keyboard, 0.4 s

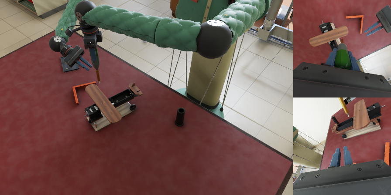R -310 915 1042, 80 40 -45, -58 33 -74, 12. L -230 725 906, 0 100 -1, -5 1 100, 33. Camera 1057, 0 74 67, 100 0 0

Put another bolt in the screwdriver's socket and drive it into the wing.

R> a37 f21 w54 i27 e14 j5 L> d13 s68 e22 x13
